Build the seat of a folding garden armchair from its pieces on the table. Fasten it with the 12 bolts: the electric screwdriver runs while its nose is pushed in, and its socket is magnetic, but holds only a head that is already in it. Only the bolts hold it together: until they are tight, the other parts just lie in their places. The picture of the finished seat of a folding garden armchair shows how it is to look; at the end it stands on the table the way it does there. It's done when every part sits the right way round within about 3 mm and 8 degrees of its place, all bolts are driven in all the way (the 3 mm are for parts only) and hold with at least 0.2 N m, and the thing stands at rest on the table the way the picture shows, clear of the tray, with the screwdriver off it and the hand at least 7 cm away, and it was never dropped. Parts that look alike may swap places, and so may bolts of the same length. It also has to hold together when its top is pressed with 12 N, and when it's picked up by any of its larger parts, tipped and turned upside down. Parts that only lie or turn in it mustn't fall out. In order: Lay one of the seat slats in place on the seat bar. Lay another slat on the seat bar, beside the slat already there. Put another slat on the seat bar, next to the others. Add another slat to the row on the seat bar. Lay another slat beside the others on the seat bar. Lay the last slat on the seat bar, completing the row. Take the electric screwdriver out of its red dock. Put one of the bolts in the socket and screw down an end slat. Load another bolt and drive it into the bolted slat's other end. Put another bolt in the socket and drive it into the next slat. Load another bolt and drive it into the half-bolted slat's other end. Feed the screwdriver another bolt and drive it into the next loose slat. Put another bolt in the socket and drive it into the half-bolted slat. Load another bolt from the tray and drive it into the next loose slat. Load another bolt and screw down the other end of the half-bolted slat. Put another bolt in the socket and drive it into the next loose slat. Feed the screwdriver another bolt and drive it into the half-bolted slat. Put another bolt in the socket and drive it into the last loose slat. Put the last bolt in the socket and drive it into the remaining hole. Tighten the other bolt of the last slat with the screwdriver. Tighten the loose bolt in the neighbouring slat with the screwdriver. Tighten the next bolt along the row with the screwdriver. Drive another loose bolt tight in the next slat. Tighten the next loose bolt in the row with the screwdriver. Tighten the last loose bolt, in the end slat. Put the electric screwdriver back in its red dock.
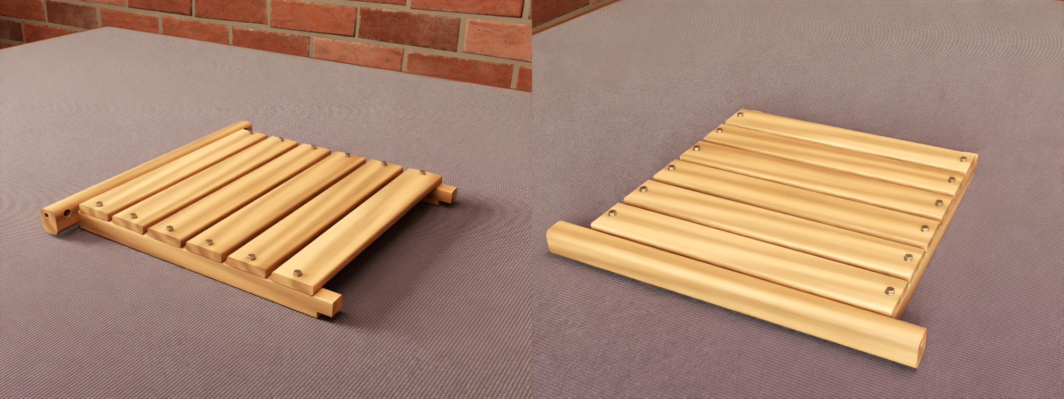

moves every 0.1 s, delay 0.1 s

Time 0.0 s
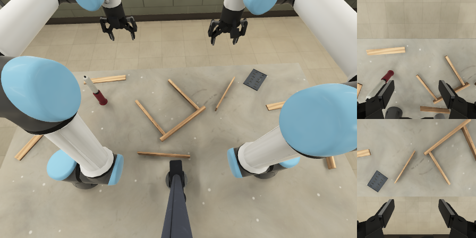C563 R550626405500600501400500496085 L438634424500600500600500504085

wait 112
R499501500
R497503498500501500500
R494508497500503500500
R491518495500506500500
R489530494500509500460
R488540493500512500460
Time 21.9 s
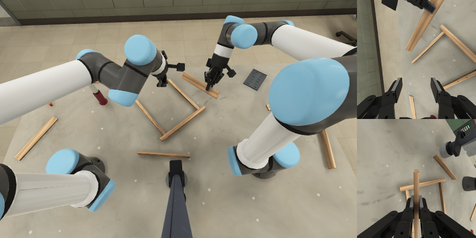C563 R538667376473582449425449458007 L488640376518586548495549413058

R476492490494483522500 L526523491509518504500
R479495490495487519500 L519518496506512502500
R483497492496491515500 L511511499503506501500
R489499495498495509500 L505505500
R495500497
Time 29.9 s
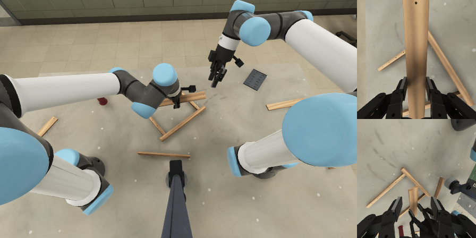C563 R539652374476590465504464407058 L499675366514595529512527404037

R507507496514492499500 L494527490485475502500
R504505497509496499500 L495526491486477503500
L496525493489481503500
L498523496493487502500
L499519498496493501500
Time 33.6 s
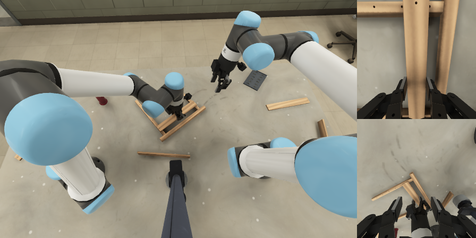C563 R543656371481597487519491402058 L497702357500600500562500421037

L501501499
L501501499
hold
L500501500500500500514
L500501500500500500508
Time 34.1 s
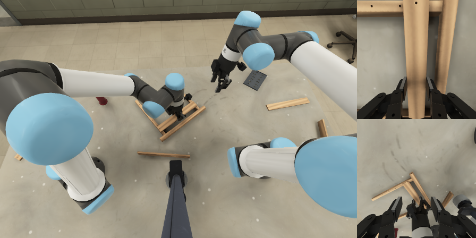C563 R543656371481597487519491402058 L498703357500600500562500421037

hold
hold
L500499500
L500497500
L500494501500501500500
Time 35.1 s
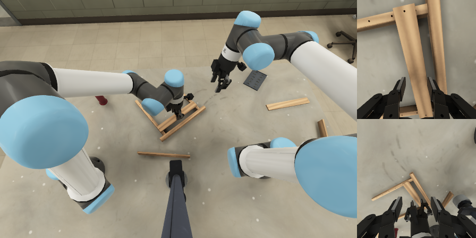C563 R543656371481597487519491402058 L497699358501600500541500409045

L497501506501532500500
L497500506501532500500
L497501506500531500540
L497501507500531500500
L497502506501531500500
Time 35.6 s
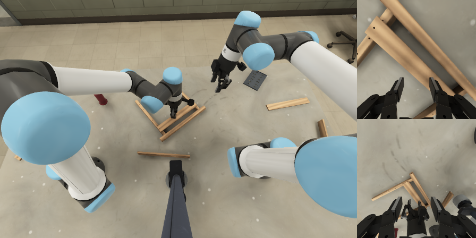C563 R543656371481597487519491402058 L496699362501600500483500402068

L497502506501531500500
L497503506500531501500
L498503506500531500500
L498504505501527500500
L499506503501519500500
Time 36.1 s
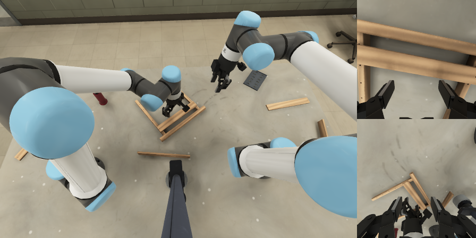C563 R543656371481597487518491402058 L494701365501600500431500428085

L500508500500510500500
L501509499500504500500
L502507498
L503504497
L502501497
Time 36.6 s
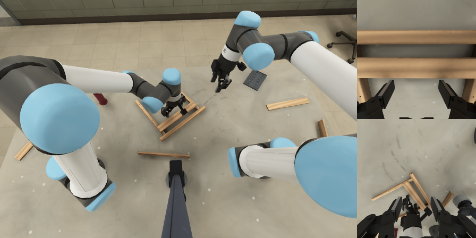C563 R543656371481597487518491402058 L495705365500600500422500438085

L502500497
L503500497
L503500497
L502500497
L502500497
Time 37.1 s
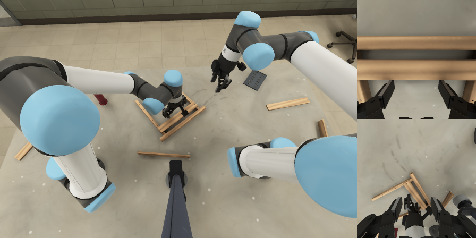C563 R543656371481597487519491402058 L496705363500600500422501438085

L502500497
L503500497
L503501497
L502501498
L501500499
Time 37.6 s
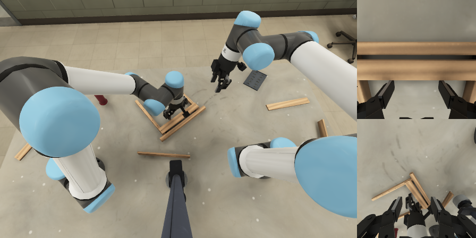C563 R543656371481597487519491402058 L497705362500600500422501438085

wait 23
L501500499
hold
hold
L501500499
hold
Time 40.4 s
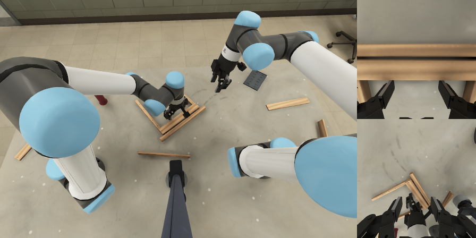C563 R543656371481597487519491402058 L498705361500600500422501438085

hold
hold
L501500500
hold
hold
hold
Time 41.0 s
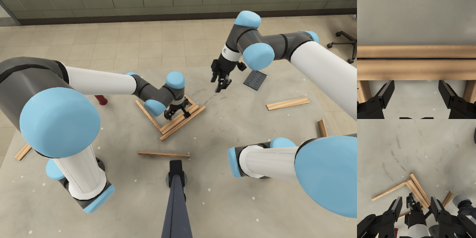C563 R543656371481597487519491402058 L498705361500600500422501438085

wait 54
L499499500
L498496501
L498490503
L497484503
L495476501500498500500
L491472496500494500500
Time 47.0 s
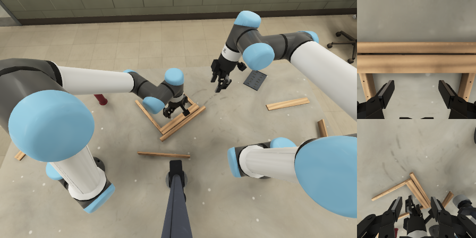C563 R543656371481597487519491402058 L497701362501600501422501438085

L486471489500487500500
L480473481499481501460
L475478475499477501460
L472485470499475501460
L470493467499473501470
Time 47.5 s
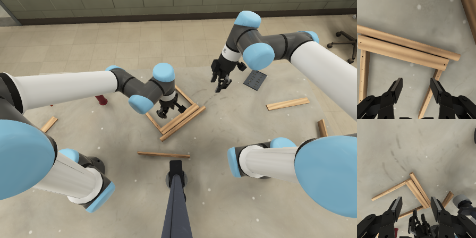C563 R543656371481597487519491402058 L488686355501600500441501419059

L470500468500474501500
L471508471500476501500
L476513476499480501500
L484513483499486501500
L491510490499492501500
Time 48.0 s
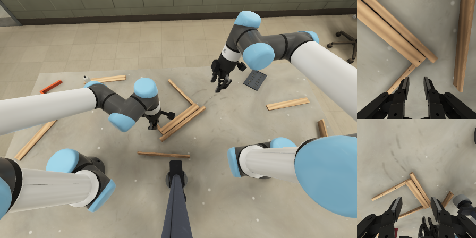C563 R543656371481597487519491402058 L472688338500600500485500401030

L496506495500496500500
L499502499500499500500
hold
hold
hold
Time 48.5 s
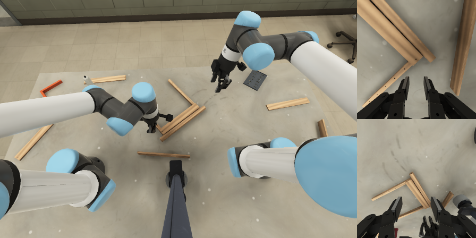C563 R543656371481597487519491402058 L470690336500600500490500400030

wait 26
L499500496
L498500488
L496499478
L495498469
L494498463
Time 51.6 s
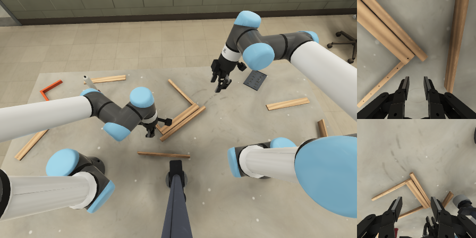C563 R543656371481597487519491402058 L469690331500600500490500400030

L494499462
L495501465
L496505469
L496509475
L497513481
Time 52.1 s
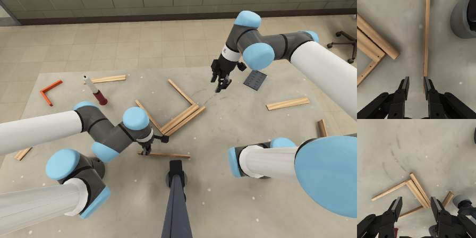C563 R543656371481597487519491402058 L466691312500600501490501400030

L498516489
L499519495
L500518498
L500514499
L500511500
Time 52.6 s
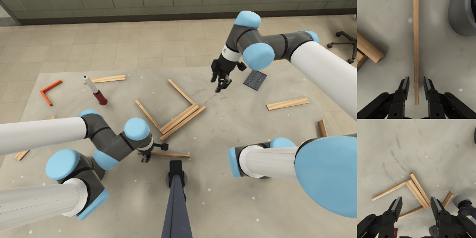C563 R543656371481597487519491402058 L465700306499600500490500400030

L499509501
L500507501
L500505500
hold
hold
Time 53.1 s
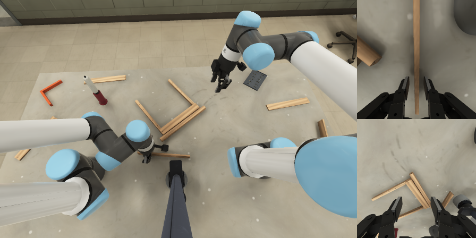C563 R543656371481597487518491402058 L465704307500600500490500400030

hold
L501500500500500500470
hold
hold
hold
hold
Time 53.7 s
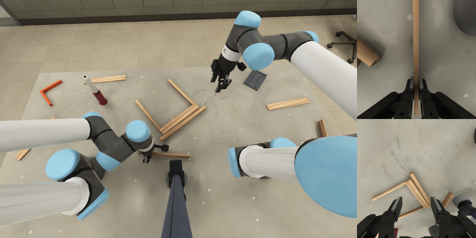C563 R543656371481597487518491402058 L465704307500600500490500400007

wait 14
R498498500 L500498500
R494493501499501501500 L500493500
R487487504496502501500 L500486501
R477482508492505502500 L500477501500500499500
R468480510489508503500 L499469504500500499500
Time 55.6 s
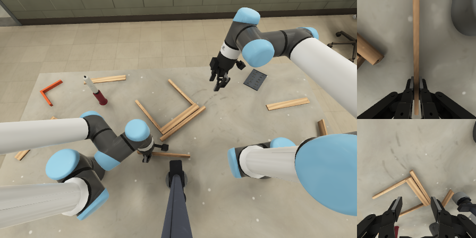C563 R541654372480597486517489402058 L465702307500600500490500400007

R461482512486509503500 L497464512502501497500
R457487513484510502500 L494464520503503495500
R453492514483510502500 L492466529506505492500
R452496513483510501500 L491470537508506490500
R452499513483510500500 L489474542510507490500
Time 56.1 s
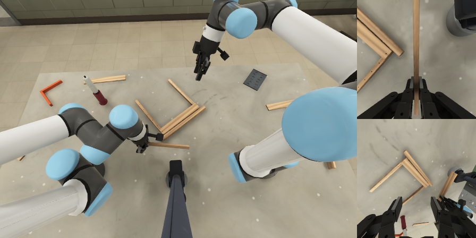C563 R519644379472590466502465406058 L463683315509599505486506401007

R452502512483510500500 L488476544512507492500
R452504511483510499500 L487478545514506493500
R453506509483510497500 L488480545514506494500
R453509506484509496500 L488482545515505496500
R454512503484508496500 L487484547515505498500
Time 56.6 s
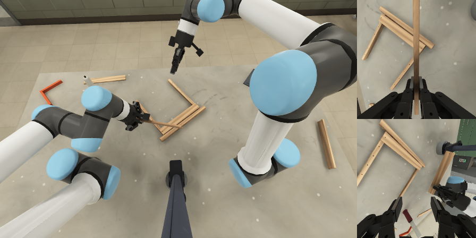C563 R496645385467578447486441421058 L457671337525594522477527407007

R457515498485508496500 L487486549516505499500
R465515495489507497500 L488488548516505500500
R475512493493504498500 L488489549516504501500
R485508495496502500500 L489492547515504502500
L492497544513503502500
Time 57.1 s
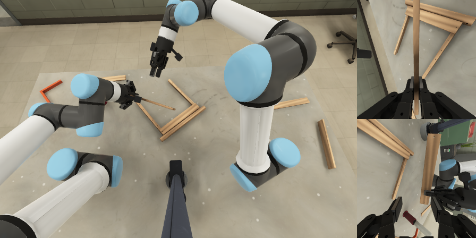C563 R474651385465566434471425441058 L451663363530585543469552420007

L495500536510502502500
R500499500 L498501523506501501500
L499501512503500500500
R500500500
hold
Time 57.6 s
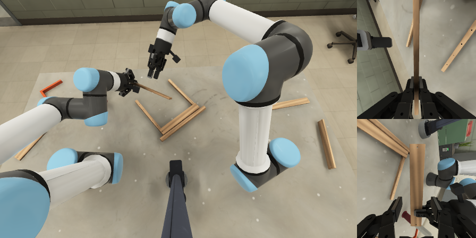C563 R471653384464564433471423443058 L448662382530577556464564432007

L501500500
hold
hold
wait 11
R498503497
R496507493
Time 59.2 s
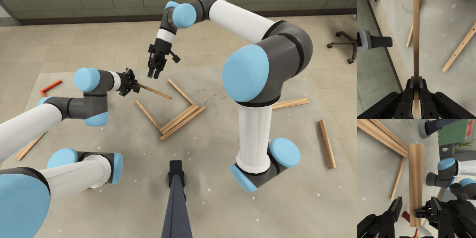C563 R471653384464564433471423443058 L448662382530577556464564432007

R494512489499500499500
R492514486
R492514486
R494510489500501500500
R496507493
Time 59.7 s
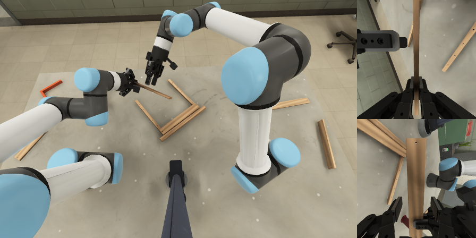C563 R468658379464564432470423444058 L448662382530577556464564432007

R497505495
R498504496
R498502497
hold
hold
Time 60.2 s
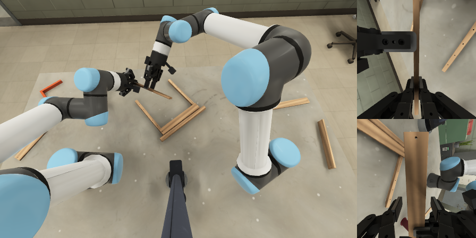C563 R466662375464564432470423444058 L448662382530577556464564432007

R501500500500500500460
R501500500500500500460
R500500500500500500460
R499500500500500500490
R500500500500500500490
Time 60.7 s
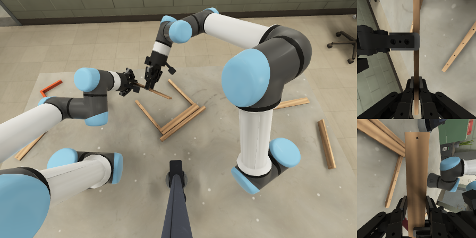C563 R466662375464564432470423444037 L448662382530577556464564432007

R500500500500500500490
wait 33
L500500500501500500522
hold
L500500500500500500500
hold
hold
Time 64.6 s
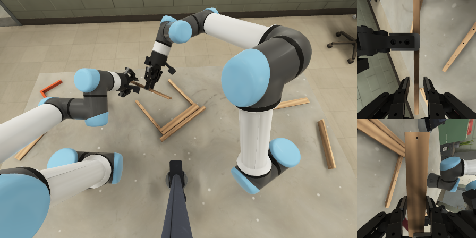C563 R466662375464564432470423444037 L448662382530577557464564432030

L500499499
L499497498
L497492494
L495486489
L493479486
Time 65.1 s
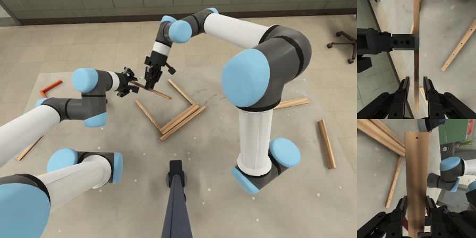C563 R466662375464564432470423444037 L447660380530577557464564432030

R501499500500499500500 L490474485
R506498499503496501500 L486469490498499500500
R511498498507493502500 L483465498497497501500
R517503497513488504500 L477466509495495502500
R523510496518482504500 L471471518493494502500
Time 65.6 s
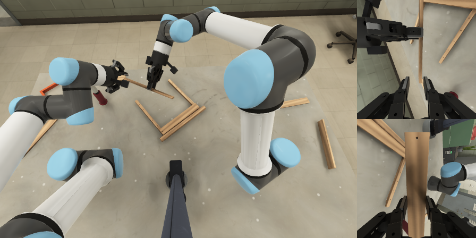C563 R470661375467568434476427436037 L440644376528578556466563430029

R525516496521479504500 L466480524491493502500
R524521497522477504500 L462488527491492502529
R522525497522476504500 L459497529491492502500
R520526497523476503500 L459504529491492502500
R519527498523476502500 L459510529491491503500
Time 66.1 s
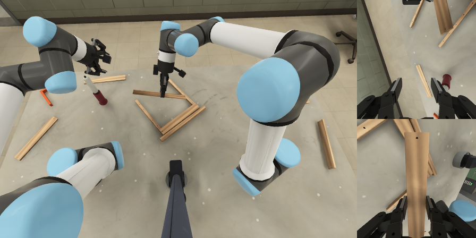C563 R482672372484587454514456411037 L420636390519587545474549417058

R518528499523476501500 L460514528492492503500
R517529498523476500500 L461518528492492502500
R515528499523477499500 L462520527492492502500
R511528500519481498500 L463523525491492502500
R508526500515486498500 L464525524491492502500
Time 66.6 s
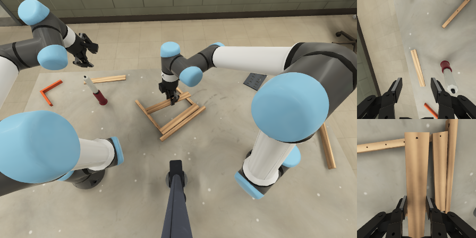C563 R491687372497599488553492416037 L399645405510594532486533407059

R505523499510491499500 L465529524491492503500
R503519499505496500500 L468531523492492502500
R501514500 L470534522492493502500
R500509500 L471535521491493502500
R500505500 L474538519491493502500
